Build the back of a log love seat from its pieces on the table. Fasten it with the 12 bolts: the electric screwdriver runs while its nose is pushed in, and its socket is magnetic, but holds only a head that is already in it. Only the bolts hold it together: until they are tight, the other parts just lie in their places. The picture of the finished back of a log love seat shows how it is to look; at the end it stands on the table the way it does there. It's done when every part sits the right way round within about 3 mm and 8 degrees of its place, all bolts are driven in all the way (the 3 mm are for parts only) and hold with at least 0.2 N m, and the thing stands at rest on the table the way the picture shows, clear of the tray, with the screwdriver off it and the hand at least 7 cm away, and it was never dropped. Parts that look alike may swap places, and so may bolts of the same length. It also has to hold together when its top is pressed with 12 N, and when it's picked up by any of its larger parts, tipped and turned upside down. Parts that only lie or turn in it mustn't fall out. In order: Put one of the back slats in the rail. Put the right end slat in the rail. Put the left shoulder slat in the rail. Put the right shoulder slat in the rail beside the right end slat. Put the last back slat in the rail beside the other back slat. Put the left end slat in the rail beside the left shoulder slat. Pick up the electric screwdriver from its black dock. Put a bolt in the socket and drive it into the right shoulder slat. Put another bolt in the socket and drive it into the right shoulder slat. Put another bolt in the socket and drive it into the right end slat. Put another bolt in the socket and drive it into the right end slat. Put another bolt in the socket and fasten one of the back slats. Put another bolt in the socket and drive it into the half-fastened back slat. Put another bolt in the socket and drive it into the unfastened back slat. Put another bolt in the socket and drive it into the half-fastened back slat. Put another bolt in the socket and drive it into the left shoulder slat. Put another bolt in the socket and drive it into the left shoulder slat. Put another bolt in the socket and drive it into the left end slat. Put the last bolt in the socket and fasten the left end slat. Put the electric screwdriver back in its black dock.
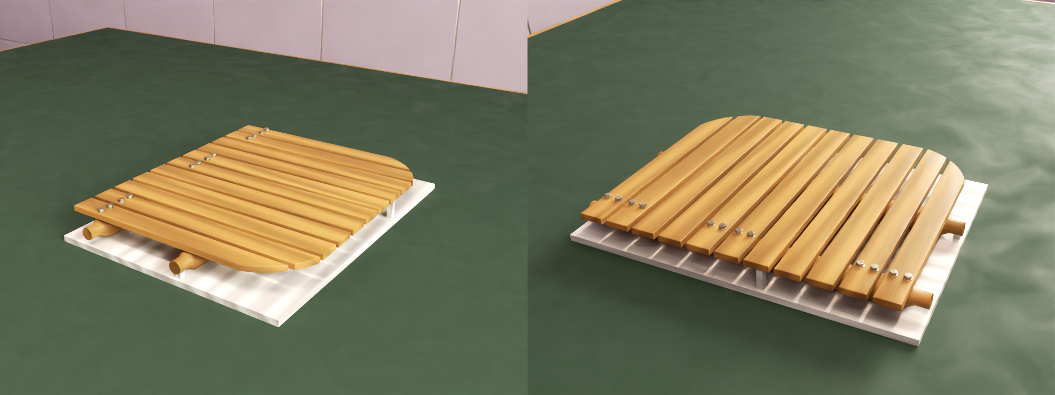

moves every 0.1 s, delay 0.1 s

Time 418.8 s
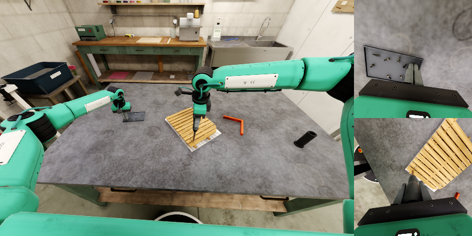C544 R523603348500600500511500599034e608530316 L408650403499600505402500482002e377576314

R500501500
hold
R500500499
R501501499
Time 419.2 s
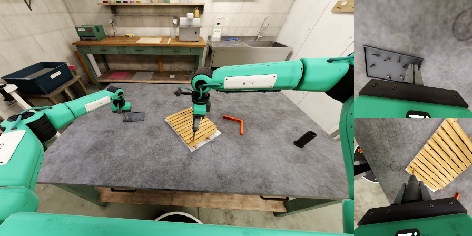C544 R523604348500600500511500599034e608531316 L408650403499600505402500482002e377576314

R501502499
hold
hold
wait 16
R500499498
